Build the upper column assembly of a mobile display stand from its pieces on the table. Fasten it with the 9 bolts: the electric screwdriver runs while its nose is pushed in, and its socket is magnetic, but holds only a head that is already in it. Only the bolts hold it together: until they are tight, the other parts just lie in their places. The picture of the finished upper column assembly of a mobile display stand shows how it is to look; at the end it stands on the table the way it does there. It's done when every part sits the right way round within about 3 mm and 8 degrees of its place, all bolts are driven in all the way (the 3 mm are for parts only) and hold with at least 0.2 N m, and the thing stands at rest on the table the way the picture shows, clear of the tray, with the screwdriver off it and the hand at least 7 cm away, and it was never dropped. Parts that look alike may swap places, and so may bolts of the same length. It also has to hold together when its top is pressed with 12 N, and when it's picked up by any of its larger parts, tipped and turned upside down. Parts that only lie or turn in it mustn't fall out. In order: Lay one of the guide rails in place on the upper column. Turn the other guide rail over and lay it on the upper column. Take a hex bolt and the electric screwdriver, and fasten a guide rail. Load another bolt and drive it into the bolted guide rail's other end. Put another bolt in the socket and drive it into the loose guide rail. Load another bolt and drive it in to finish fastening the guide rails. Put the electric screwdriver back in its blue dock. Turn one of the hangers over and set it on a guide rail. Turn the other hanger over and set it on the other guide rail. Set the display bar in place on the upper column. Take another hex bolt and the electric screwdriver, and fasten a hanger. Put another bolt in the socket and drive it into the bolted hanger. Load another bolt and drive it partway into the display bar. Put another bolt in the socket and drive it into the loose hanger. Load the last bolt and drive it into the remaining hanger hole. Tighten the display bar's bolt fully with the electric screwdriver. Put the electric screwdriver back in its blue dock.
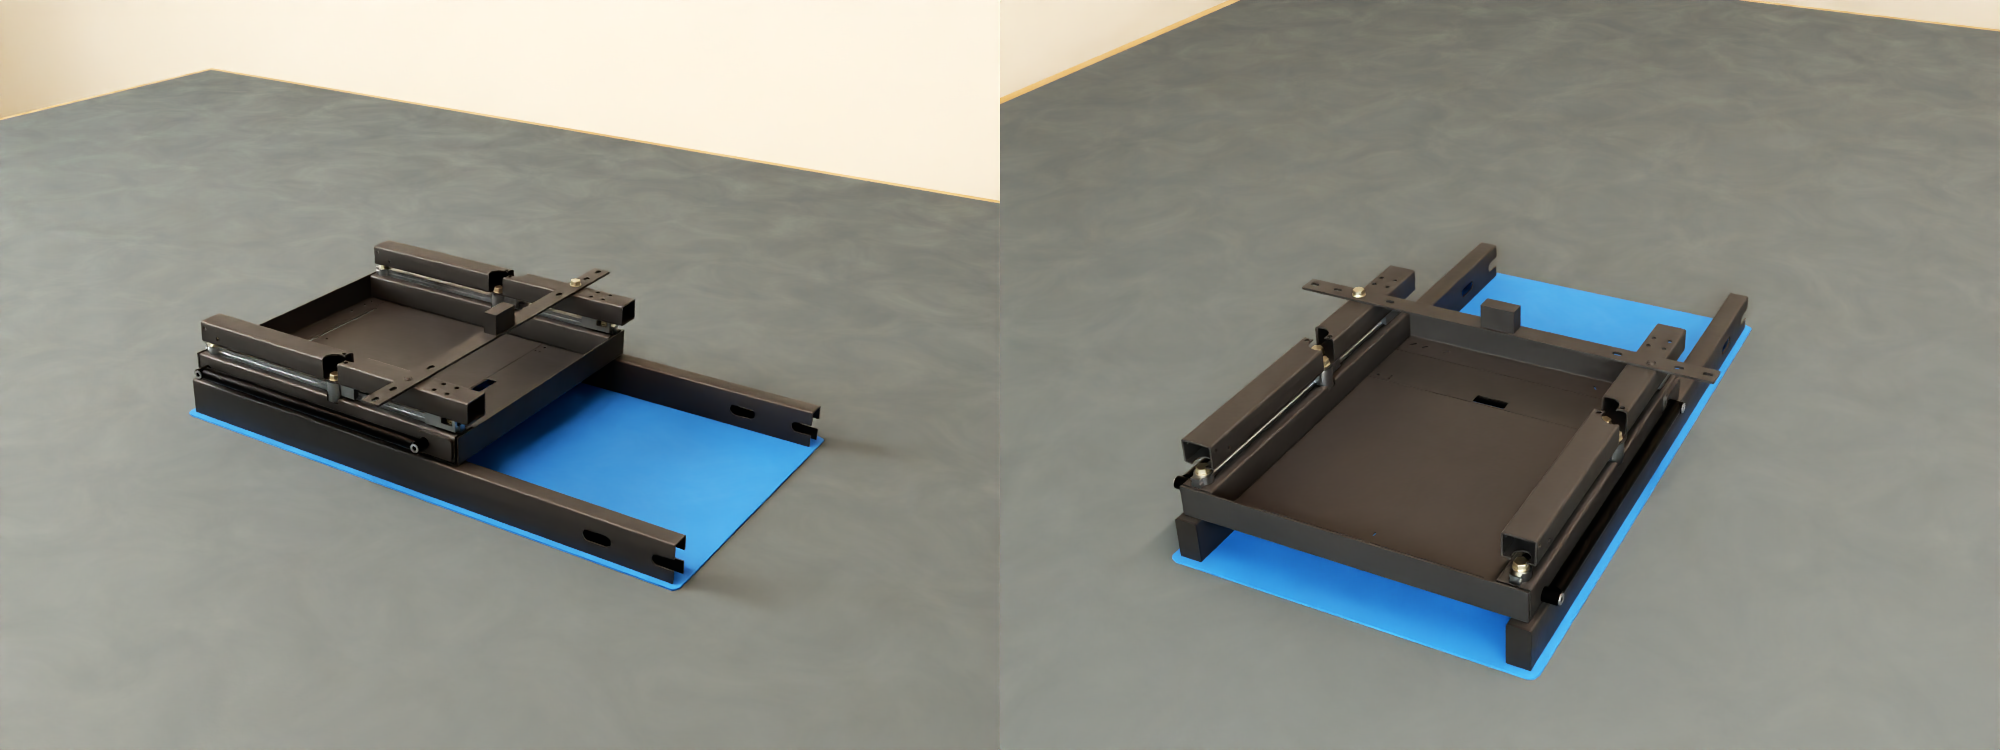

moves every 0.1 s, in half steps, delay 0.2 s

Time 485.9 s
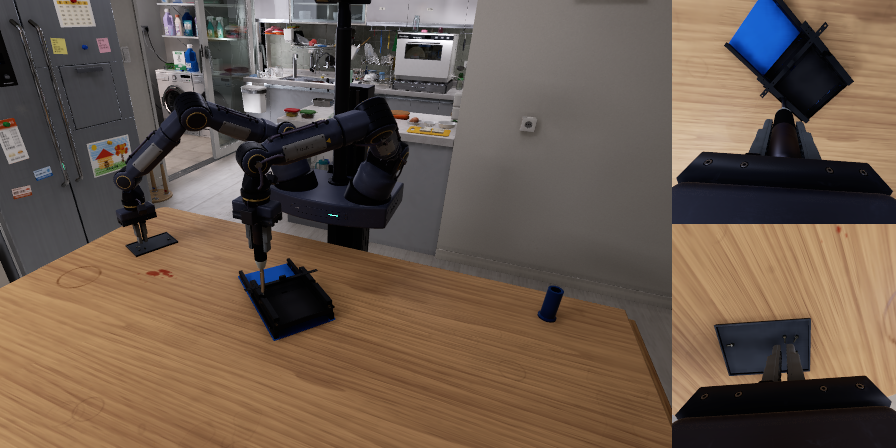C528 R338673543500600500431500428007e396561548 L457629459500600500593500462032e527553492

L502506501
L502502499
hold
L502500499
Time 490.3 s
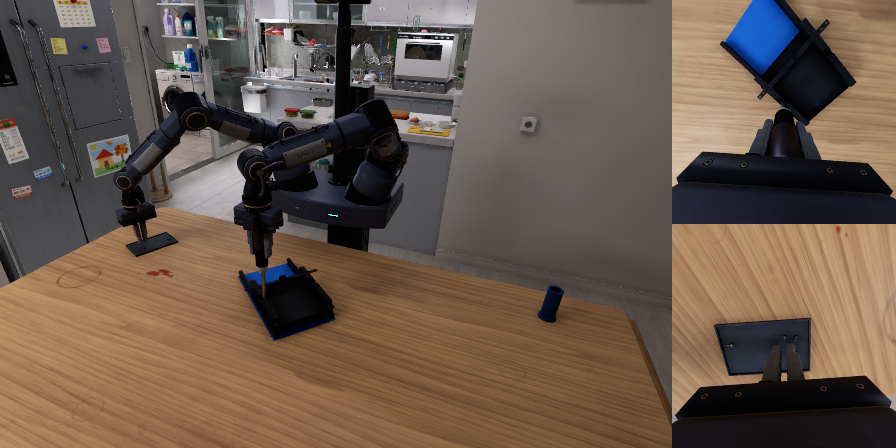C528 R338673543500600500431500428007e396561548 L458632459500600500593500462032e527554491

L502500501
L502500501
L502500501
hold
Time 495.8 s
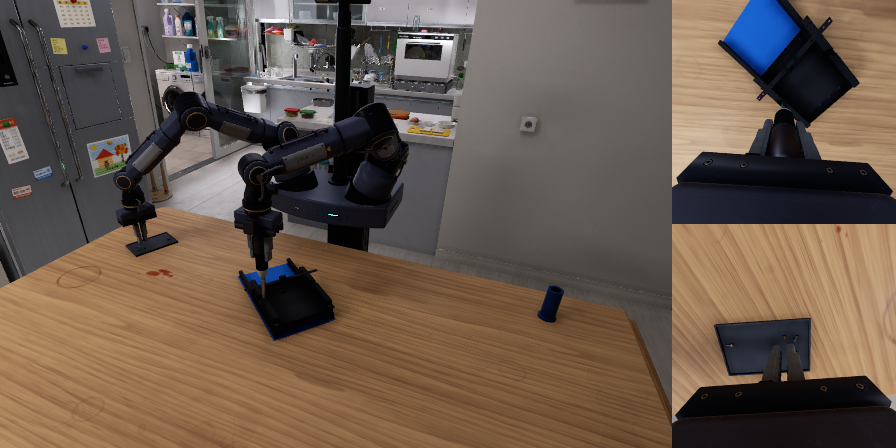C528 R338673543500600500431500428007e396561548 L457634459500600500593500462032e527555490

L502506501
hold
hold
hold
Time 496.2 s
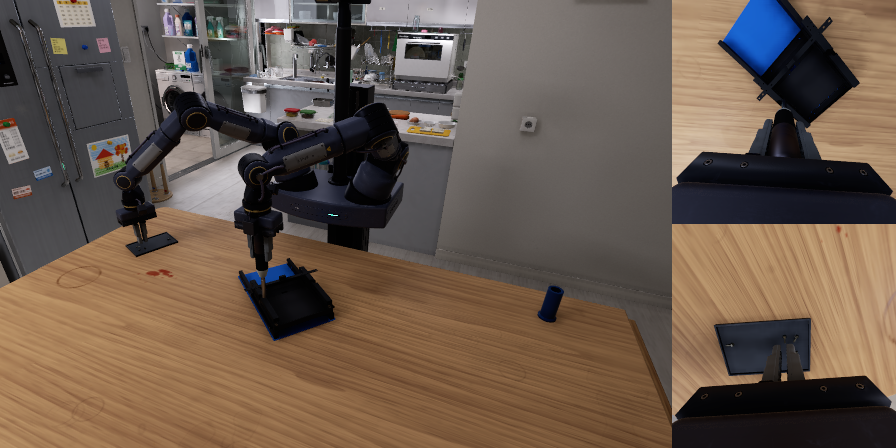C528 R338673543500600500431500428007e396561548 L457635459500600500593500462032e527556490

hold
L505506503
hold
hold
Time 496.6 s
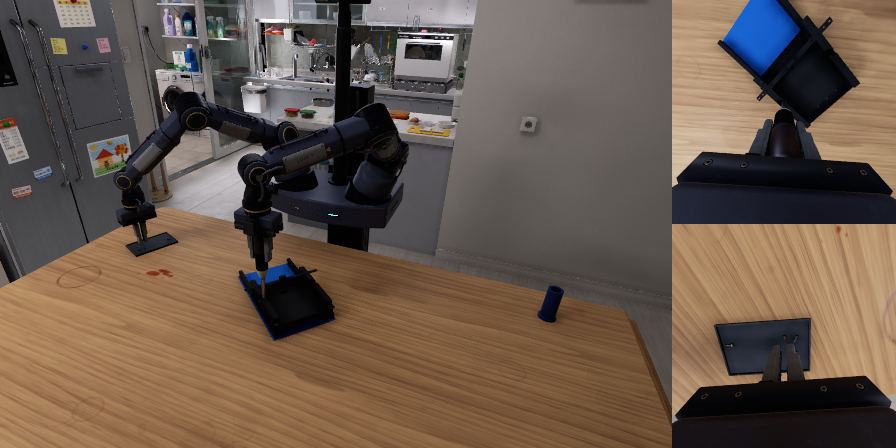C528 R338673543500600500431500428007e396561548 L457635459500600500593500462032e527556490

hold
L502506501
hold
hold
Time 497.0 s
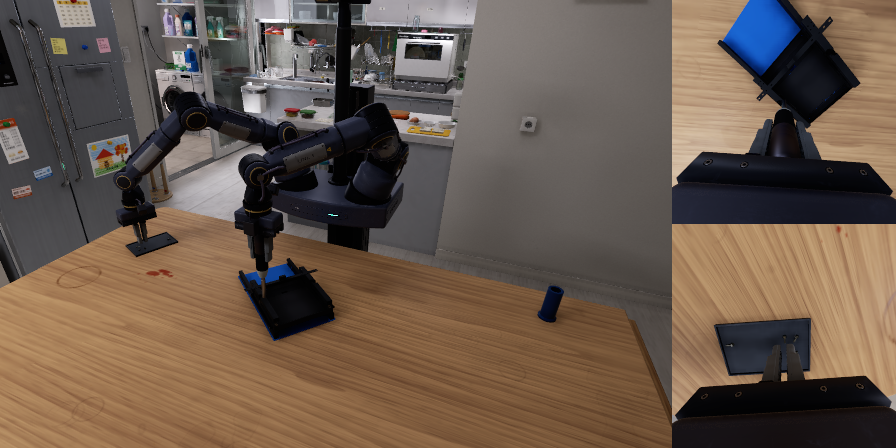C528 R338673543500600500431500428007e396561548 L457635459500600500593500462032e527556490

hold
hold
hold
hold
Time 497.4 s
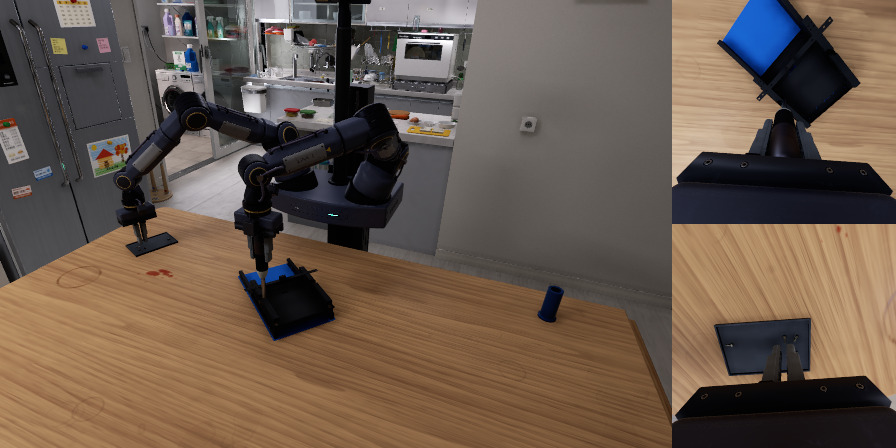C528 R338673543500600500431500428007e396561548 L457635459500600500593500462032e527556490

L502506501
hold
hold
hold
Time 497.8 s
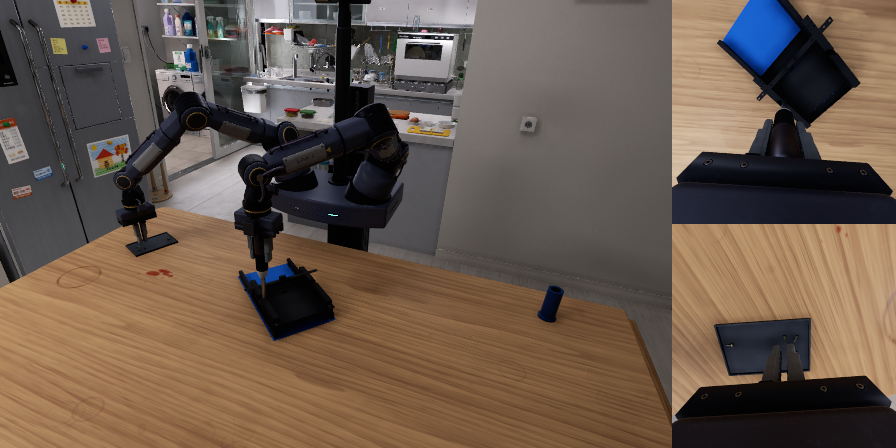C528 R338673543500600500431500428007e396561548 L457635459500600500593500462032e527556490

hold
hold
L505506503
hold
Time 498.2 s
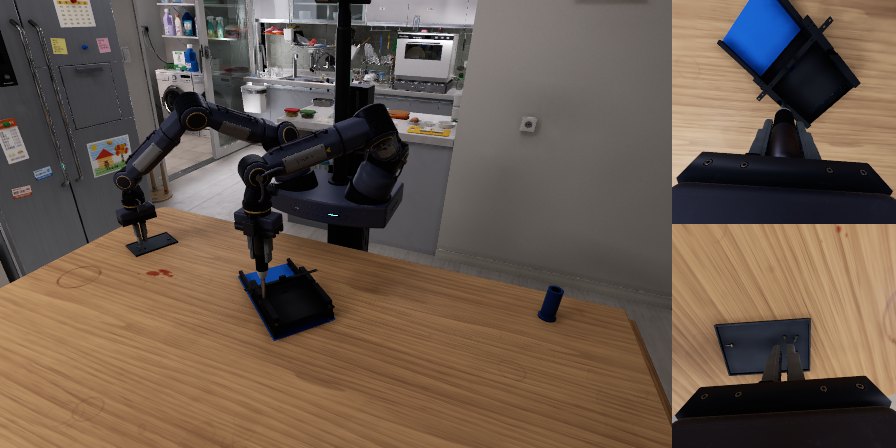C528 R338673543500600500431500428007e396561548 L457635459500600500593500462032e527556490

hold
hold
L502506501
hold
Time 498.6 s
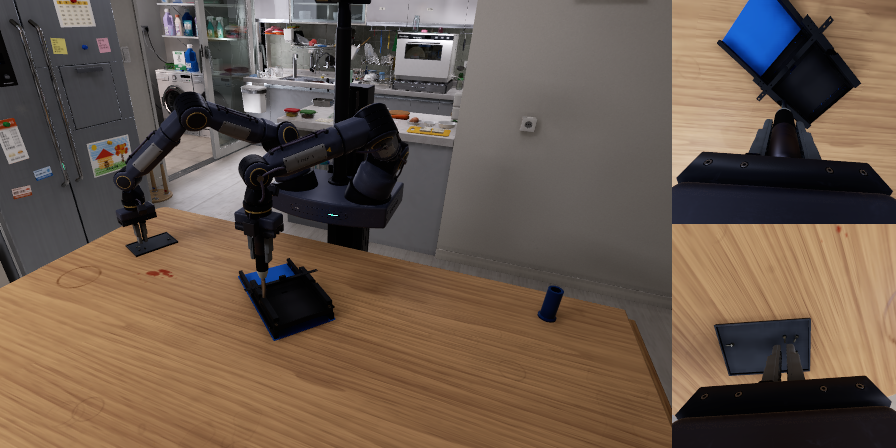C528 R338673543500600500431500428007e396561548 L458635459500600500593500462032e527556490

hold
hold
hold
hold
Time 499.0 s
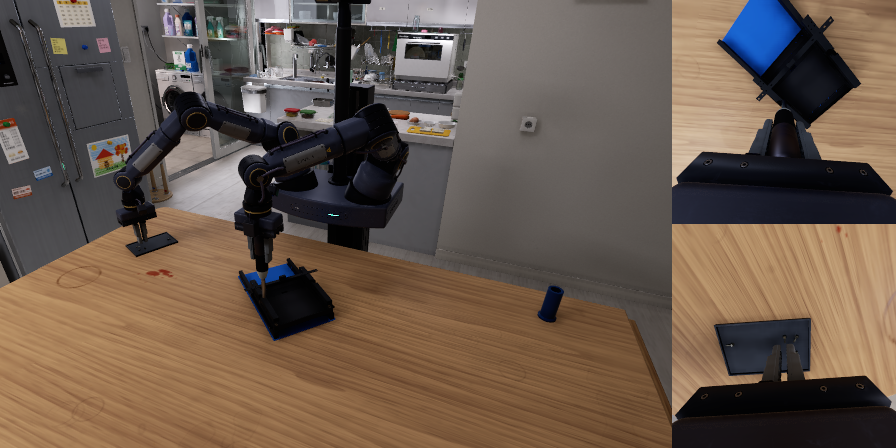C528 R338673543500600500431500428007e396561548 L457635459500600500593500462032e527556490

hold
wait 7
R502500501
R502504501
R502510499
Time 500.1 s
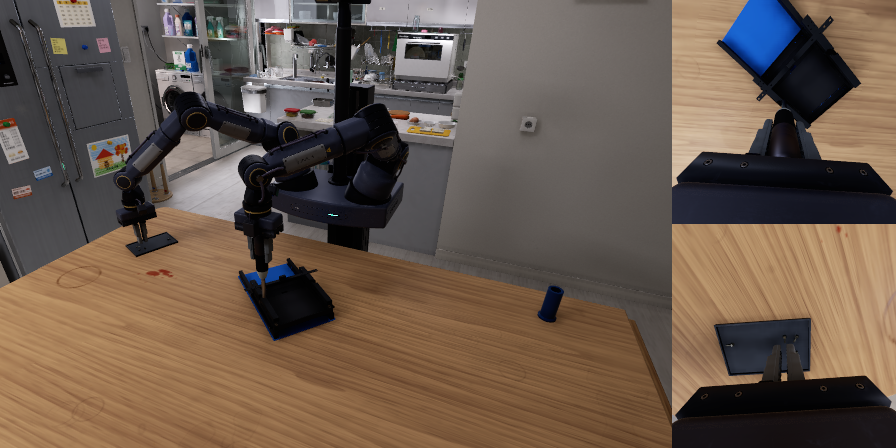C528 R338673543500600500431500428007e396561548 L457635459500600500593500462032e527556490

R502516499
R502518499
R502518501
R502514501
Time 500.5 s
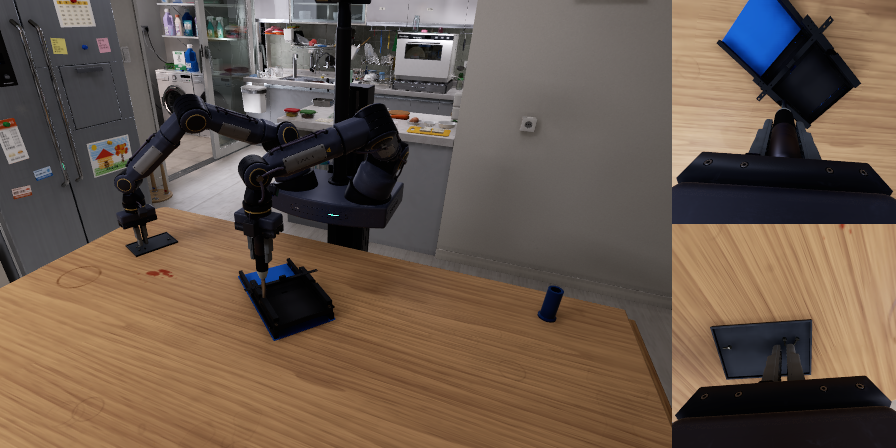C528 R338677543500600500431500428007e395564548 L457635459500600500593500462032e527556490

R502508501
R502502501
R502500501
R502500501501500502493
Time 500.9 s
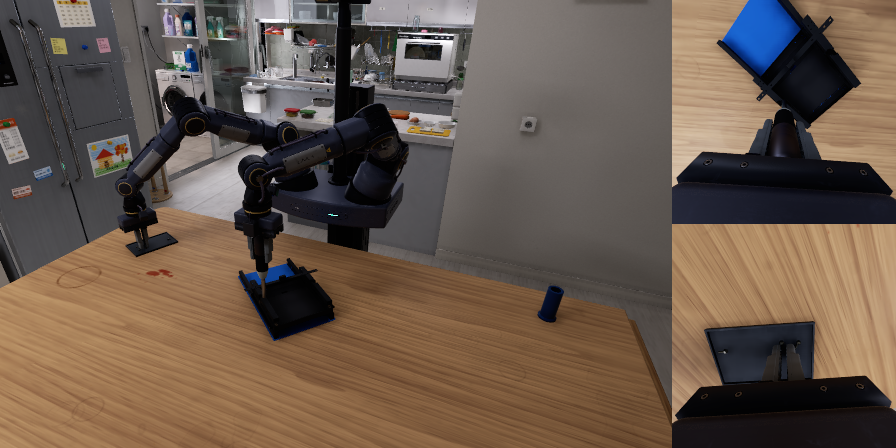C528 R338679543500600500431500428007e394565548 L457635459500600500593500462032e527556490

hold
hold
hold
hold
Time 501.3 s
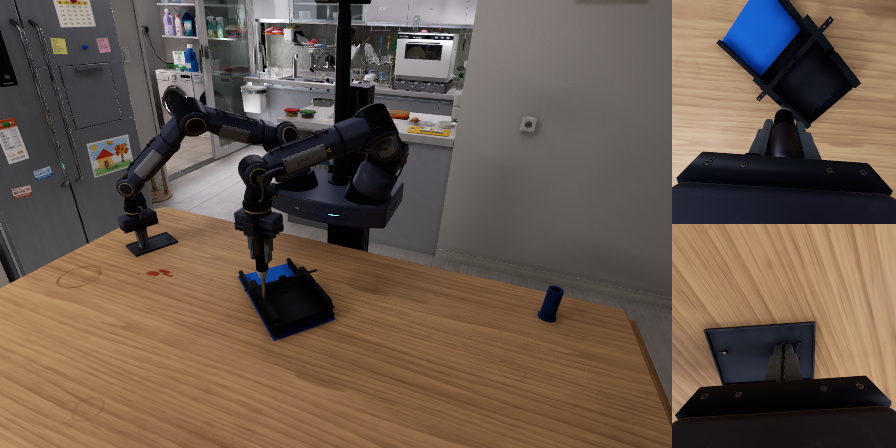C528 R338679543500600500431500428001e394565547 L457635459500600500593500462032e527556490

hold
hold
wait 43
R502492501500500500509
R502480501
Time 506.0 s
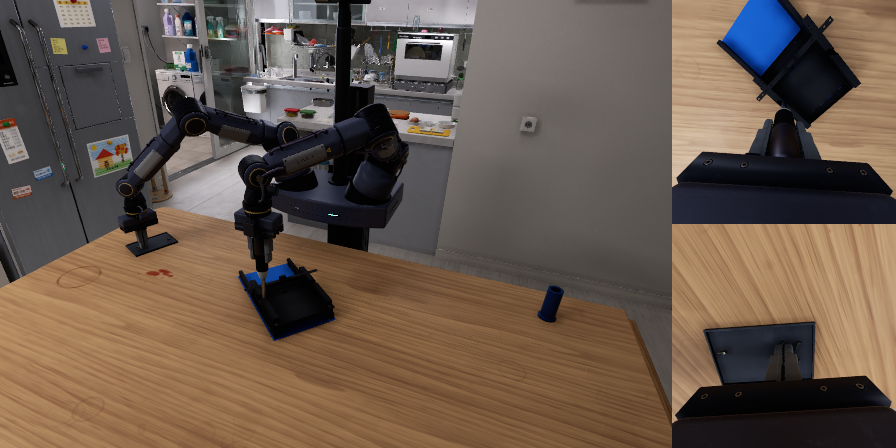C528 R338679543500600500431500428002e394565547 L457635459500600500593500462032e527556490

R506466498499500498500
R515456494497498497500
R534454486495496489500
R560460477490494480509
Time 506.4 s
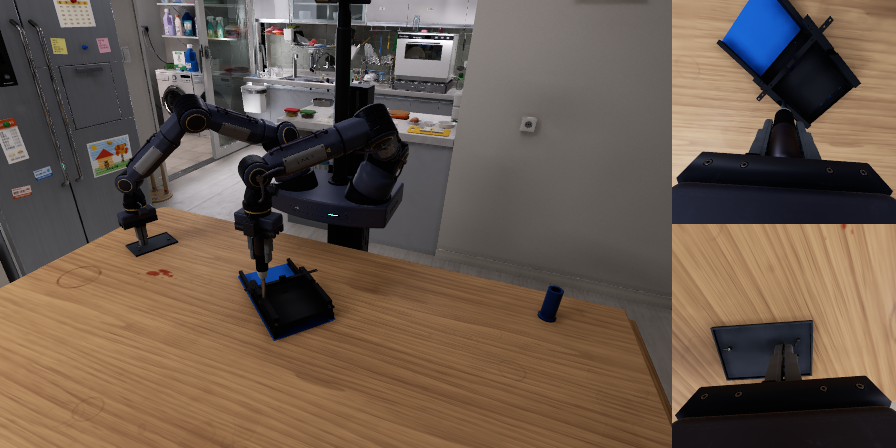C528 R339674542501600499431500427002e396561548 L457635459500600500593500462032e527556490

R583470469486494473500
R598478462483492467500
R606482456482490464500
R610484455481490462500
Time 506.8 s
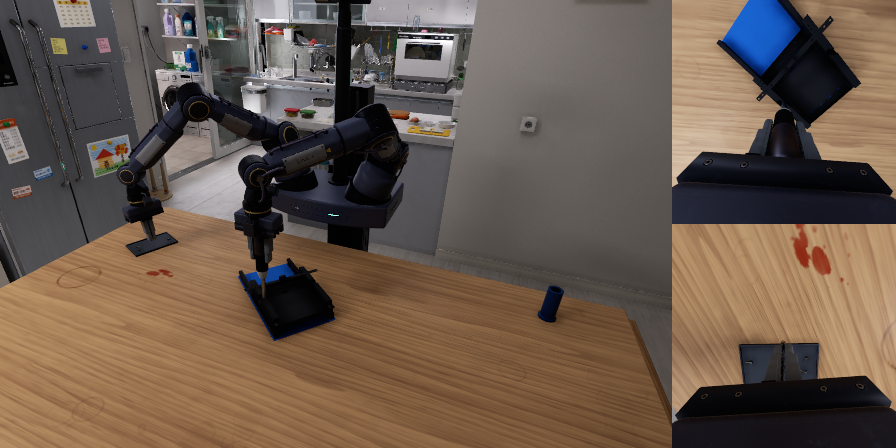C528 R352668537515599492434504425002e398555551 L457635459500600500593500462032e527556490

R608486455482490464500e499496504
R607486458482490464500
R606484456480490464500
R603484459480492464500
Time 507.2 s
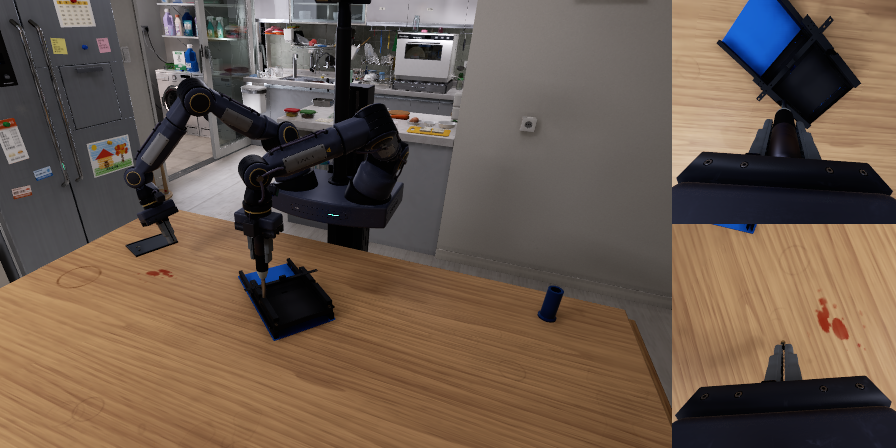C528 R374665528540590482442510419002e398551553 L457635459500600500593500462032e527556490

R603484459480492464500
R603486459480492464500
R605484458478492465500
R601480461476494465500e492522492
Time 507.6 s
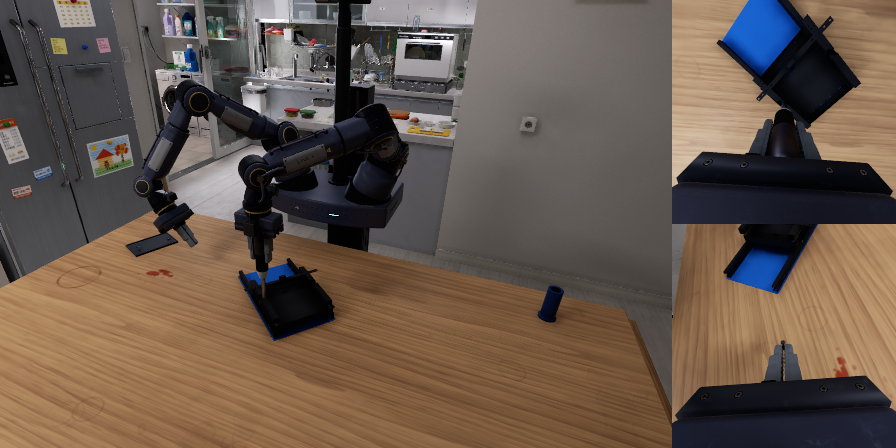C528 R398661518565571473451512413002e396553554 L457635459500600500593500462032e527556490

R601478461476496465500
R601478459476496467500
R603478459476496465500
R601478459476496465500
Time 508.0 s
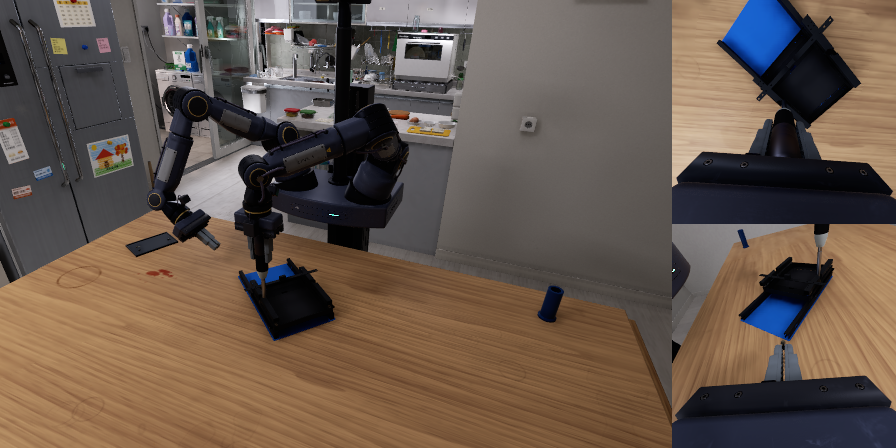C528 R418657509581547466457508410002e394558553 L457635459500600500593500462032e527556490

R599478460476496467500
R589478463477496471500
R573482471480496474500
R552488479486498481500
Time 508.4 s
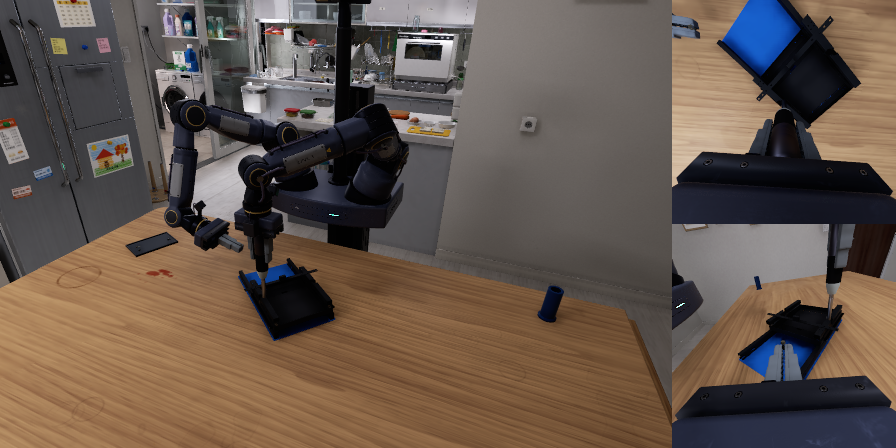C528 R438653501590521463462502408002e392567549 L457635459500600500593500462032e527556490

R532492489492500488500
hold
hold
hold
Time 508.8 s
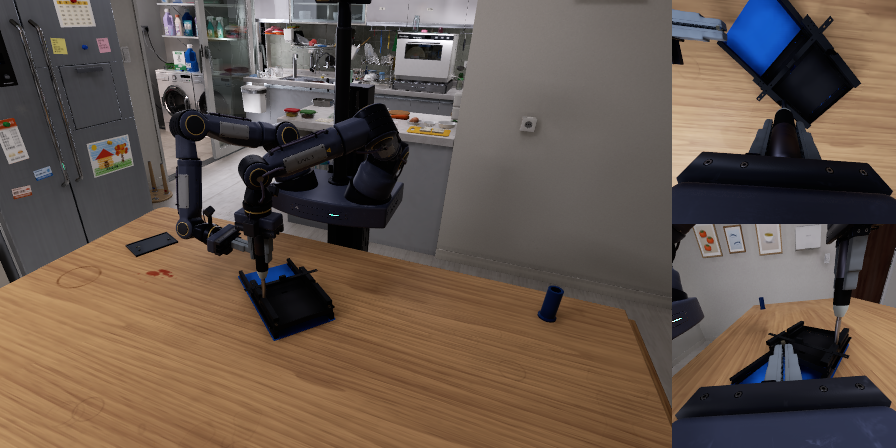C528 R446651498592509463463500407002e392572547 L457635459500600500593500462032e527556490

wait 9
L502498501
L502490501
L502474501
L502458501
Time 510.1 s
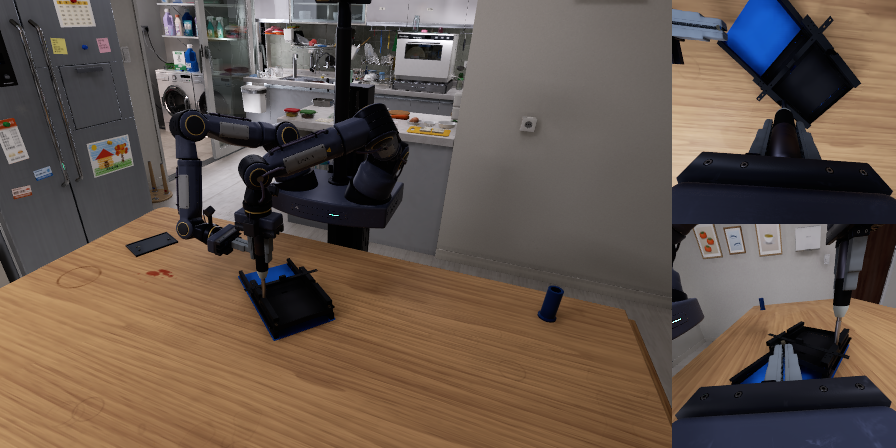C528 R446651498592509463463500407002e392572547 L457635459500600500593500462032e527556490

R502498501 L502442508
L497446518
L493448535
L488450553
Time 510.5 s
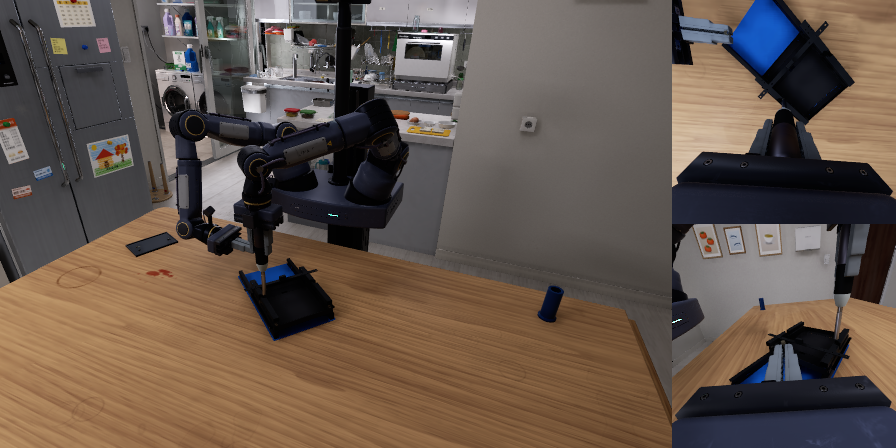C528 R446651498592509463463500407002e392572547 L458627460500600500593500462032e528551493

L483454573
L478458585e498472521
L478460585
L479462583
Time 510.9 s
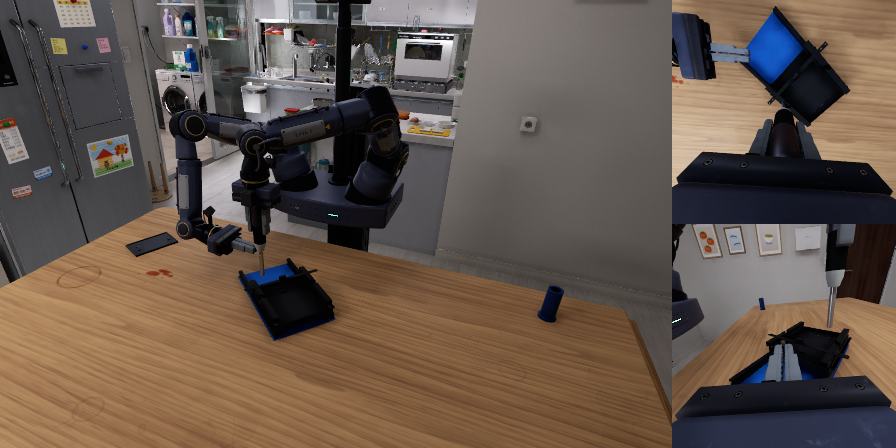C528 R446651498592509463463500407002e392572547 L454618472500600500593500462032e528544497

L480468578
L484482569
L489496557
L492506546
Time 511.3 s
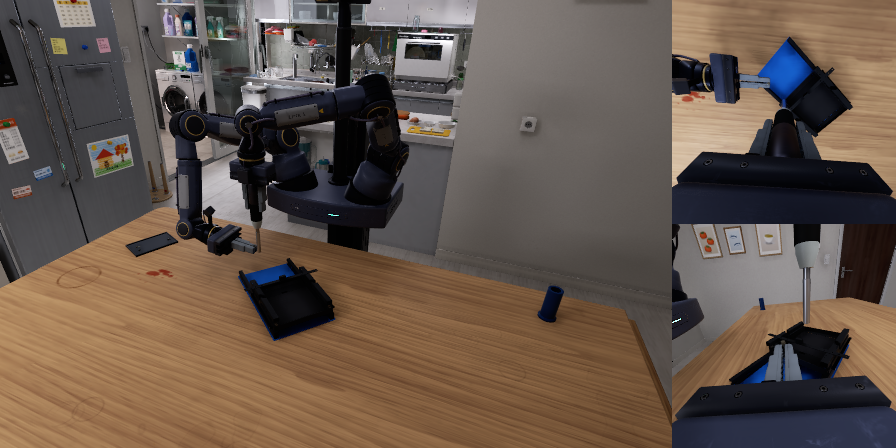C528 R446651498592509463463500407002e392572547 L450611488500600500593500462032e526539502

L496508530
L499506519
L503502510
hold
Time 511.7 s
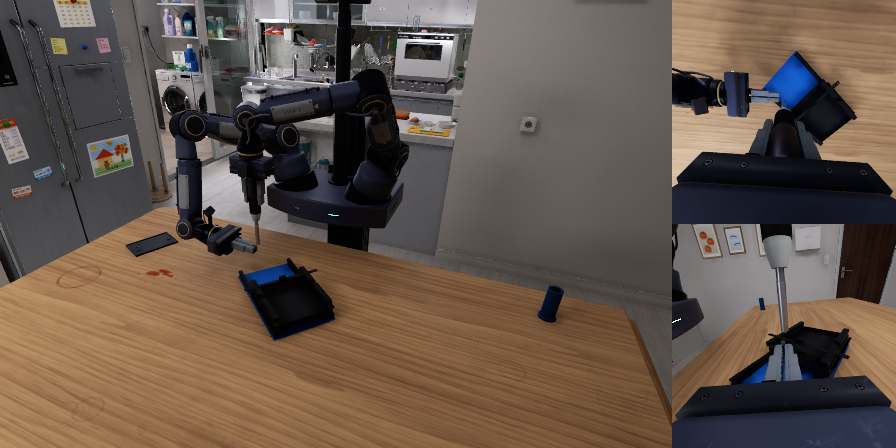C528 R446651498592509463463500407002e392572547 L448613496500600500593500462032e524538504

hold
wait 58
L501498502
L497498503
L491498505
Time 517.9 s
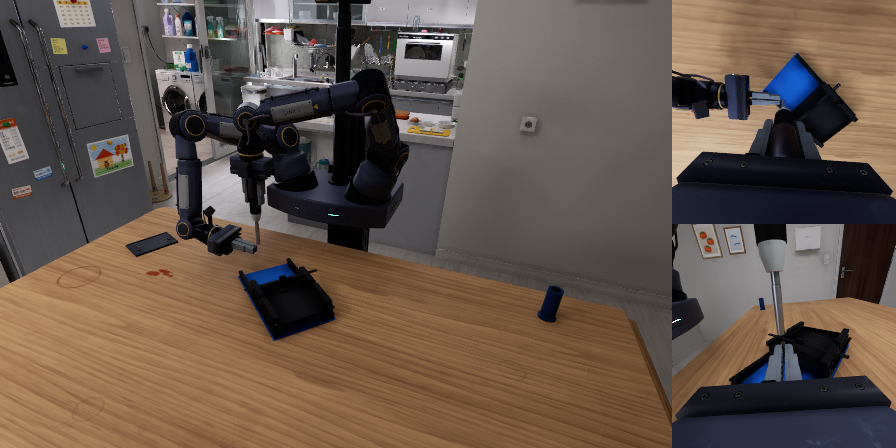C528 R446651498592509463463500407002e392572547 L448613497500600500593500462032e525538504

L487498506
L487500506
L493502504
L499504502
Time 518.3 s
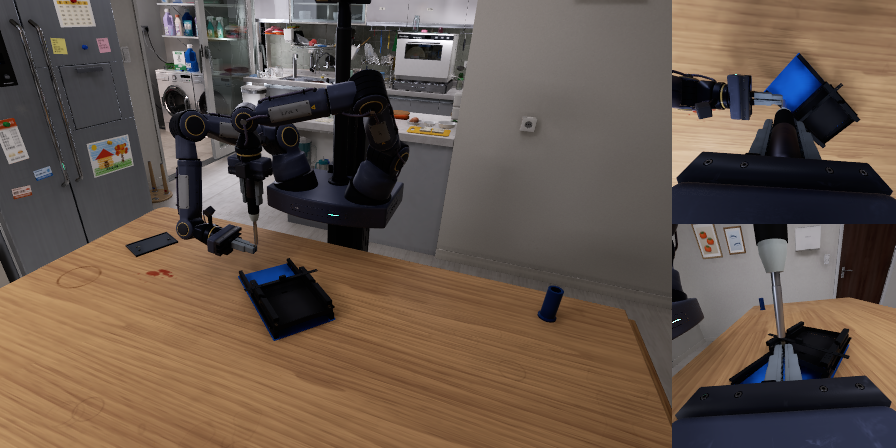C528 R446651498592509463463500407002e392572547 L446613498500600500593500462032e523539504

L502504501
L504504501
R502496501 L504504501
L504506501
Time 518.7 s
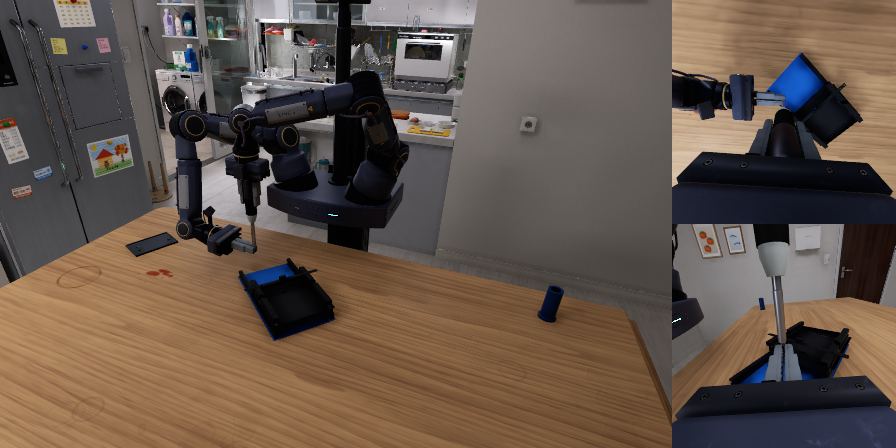C528 R446651498592510463463500407002e392572547 L445614498500600500593500462032e521539504

R502496501498500501509 L503508503
L503508503
L503506503
L502506501
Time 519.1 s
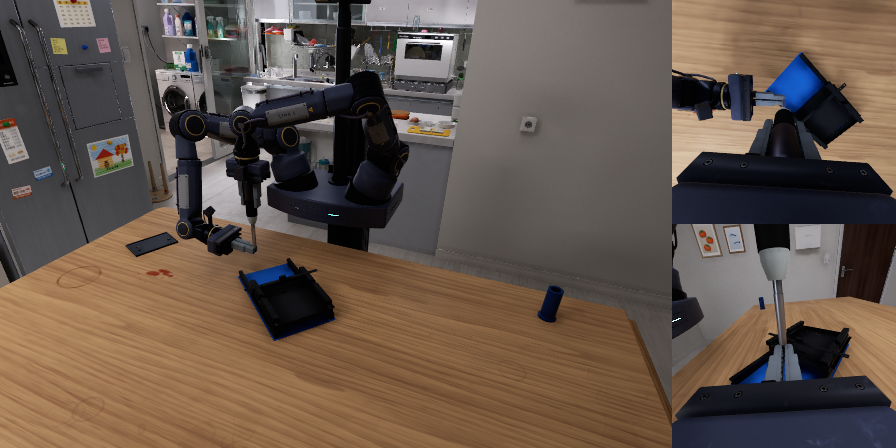C528 R446652498592510463463499407003e392572547 L445616498500600500593500462032e521539504

hold
hold
L503504503
hold
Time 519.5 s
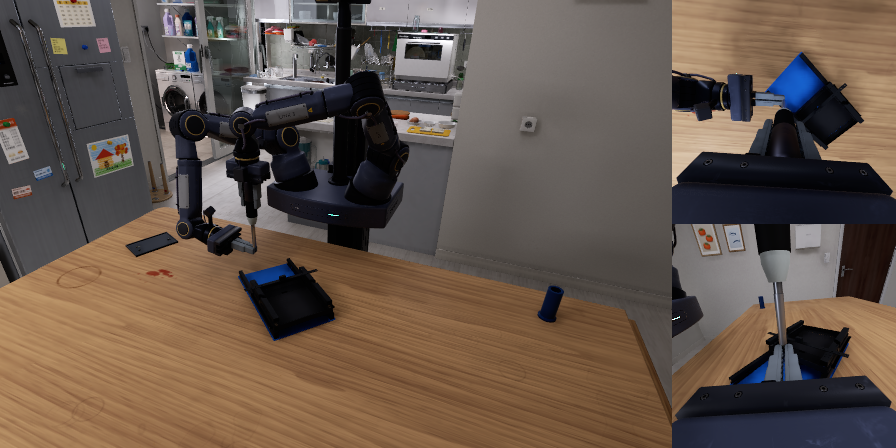C528 R445652498592511463462499407003e392572547 L445616498501600500593499462032e521540504

L503498503
L502494501
L502494501
hold
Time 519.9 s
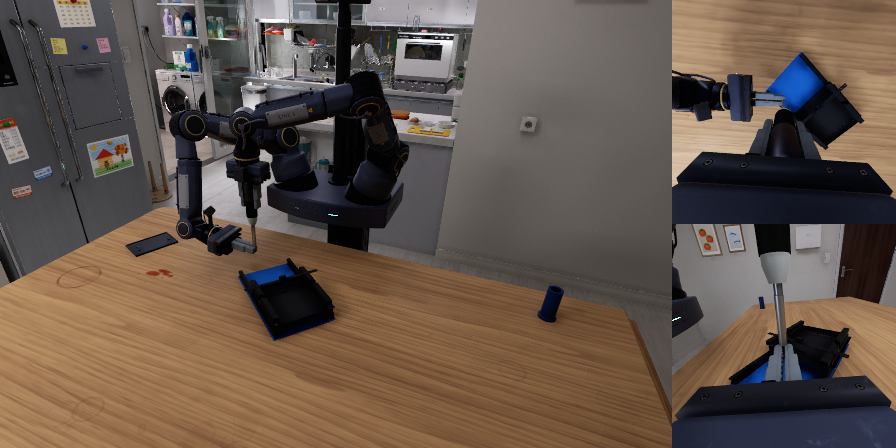C528 R446652498592510463463499407003e392572547 L445616498500600500593500462032e521539504

hold
hold
hold
hold
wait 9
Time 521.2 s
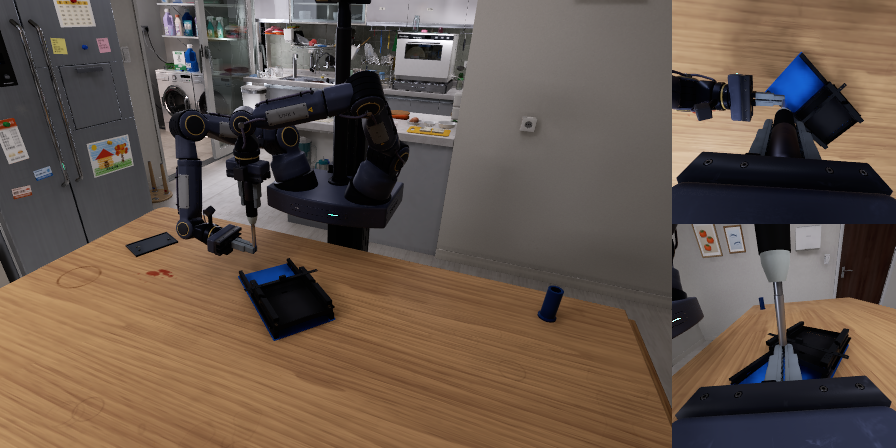C528 R446651498592510463463499407002e392572547 L445616498500600500593500462032e521539504

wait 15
R502498501500500500515
R502498501500500500511
hold
hold
hold
hold
hold
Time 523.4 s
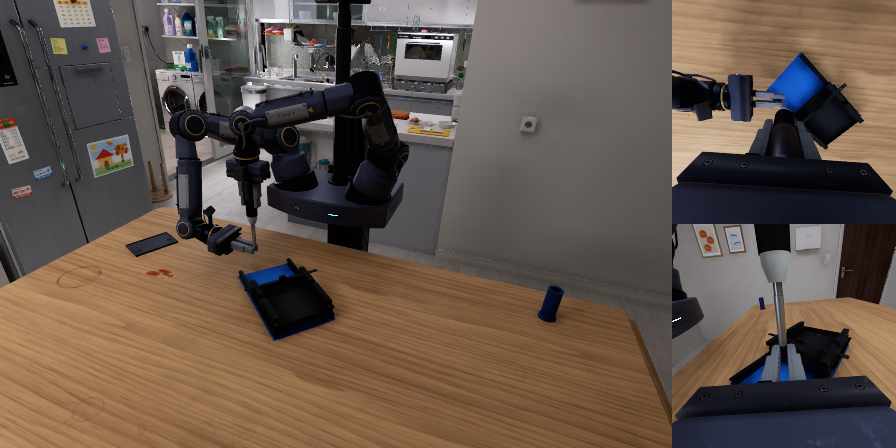C528 R446651498592510463463499407013e392572547 L445616498500600500593500462032e521539504

R495498504 L503496497
R486498508 L506494490e504508491
R469496515 L507494473
R452496522503500503503e493492512 L509494456
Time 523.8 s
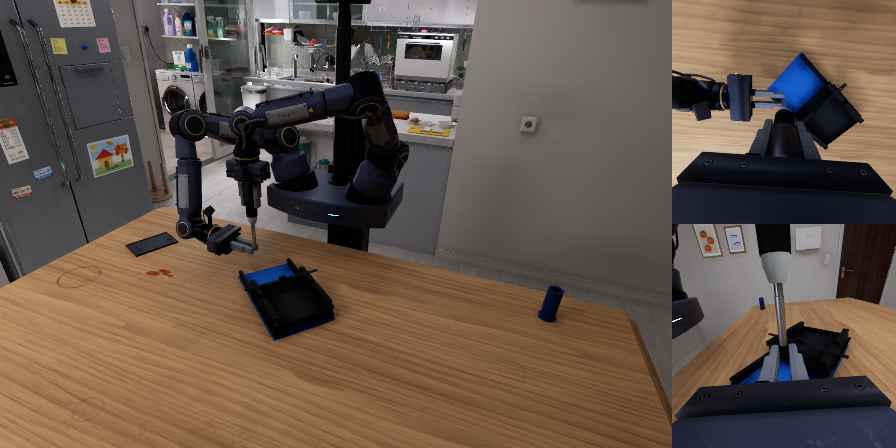C528 R445651498592510463463499407013e391572547 L445616497500600500593500462032e521539504

R437500526508502508500 L514500438
R428506531516504514500 L516508425
R420510533524508520500 L517516419
R412516535532510526495 L518520414498500501500
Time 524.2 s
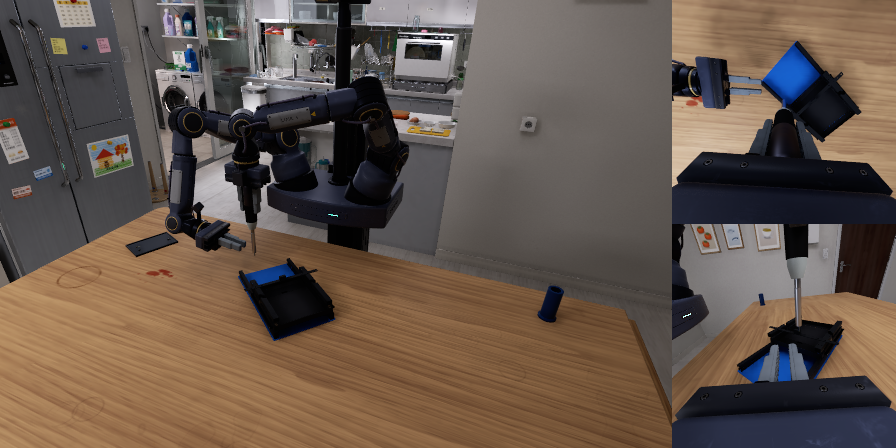C528 R434651503591515462462502408016e390570550 L447616487500600500593500462032e523542501

R408518536535510530500 L520520416
R406516536535510530500 L517520420
R405514539536510532505 L514520432
R403516539536510532500 L510520445
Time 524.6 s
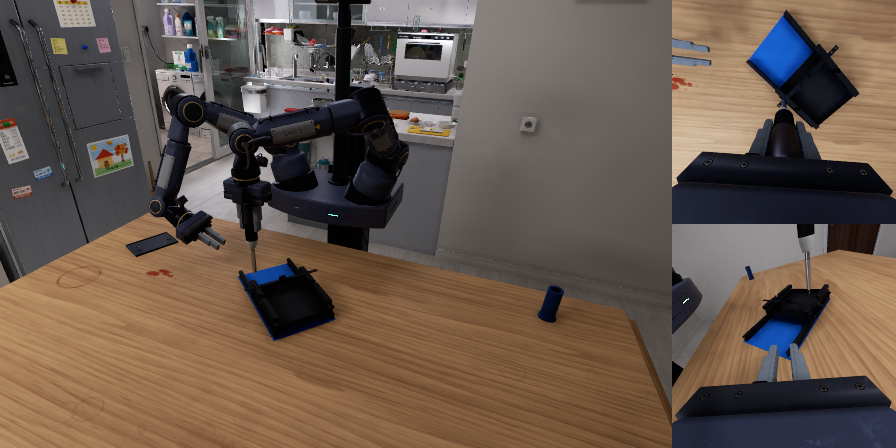C528 R415655510584540462454514412016e390562555 L450620469500600500593500462032e523548496

R403516539536512532500e518480491 L507514465
R402518542534512532500 L505508480e497520488
R404516541532514533500 L505502495
R401516538530518533500
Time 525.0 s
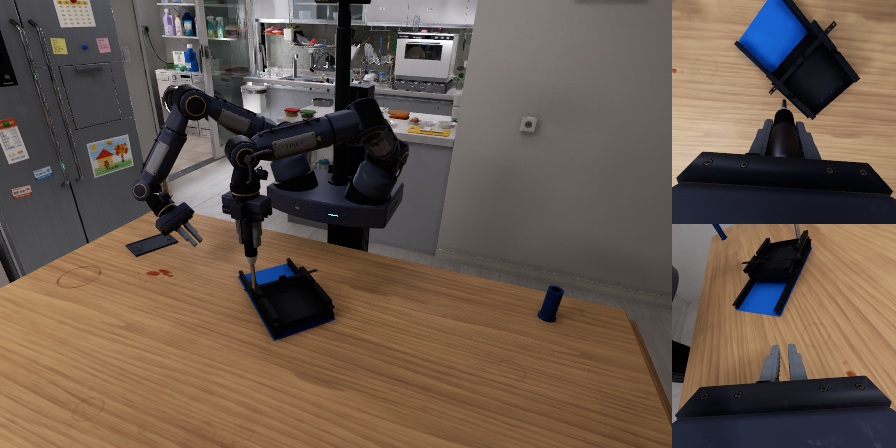C528 R394658518569565470443524422011e393556555 L451625459500600500593500462032e521553493

R401514538526520534500 L502496501
R401514538525522537500
R407512538525522537500
R405510539525522537500
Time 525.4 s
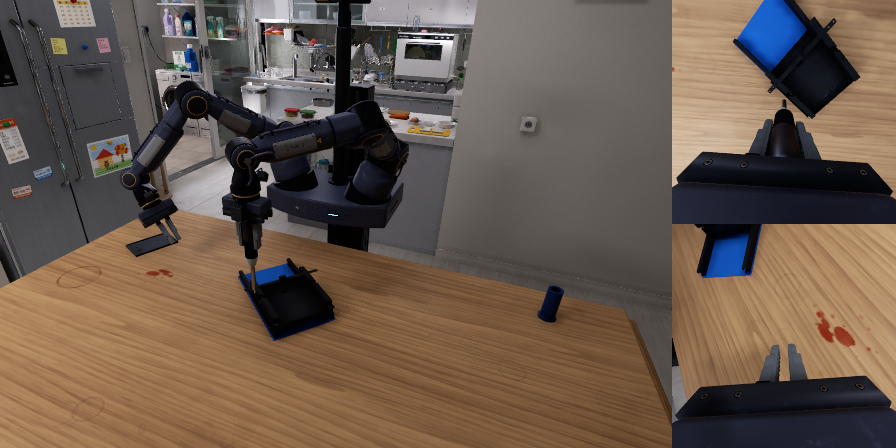C528 R371663527545587478425523438011e396553554 L451625458500600500593500462032e522555492

R404510541525522537500
R405508539522522535500e511520472
R410510535522522535500
R418516533521520531500
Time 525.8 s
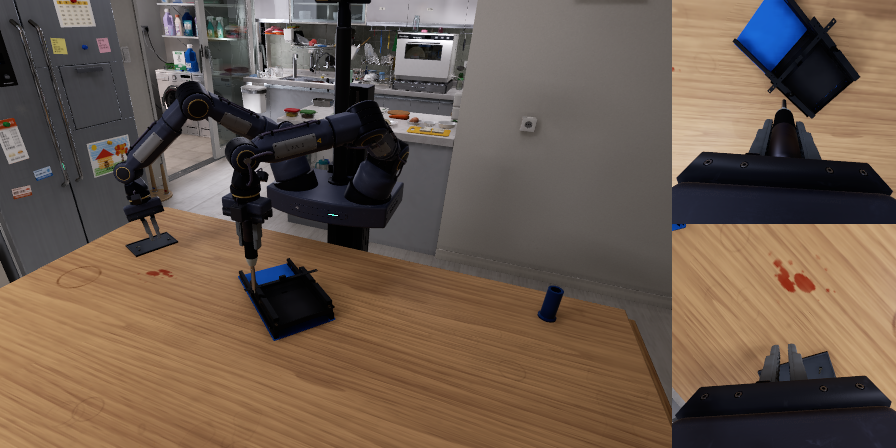C528 R353665534522597488413513452011e397554552 L451625458500600500593500462032e522555492

R439526527515514523500
R460534520508508514500
R484532509504504507500
R495524505
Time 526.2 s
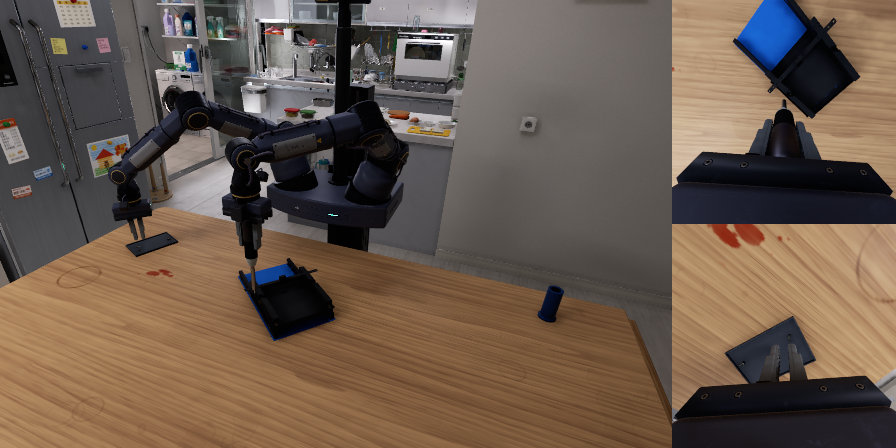C528 R337670540502600499407501464011e397562546 L451625458500600500593500462032e522555492

R502512501
hold
hold
hold
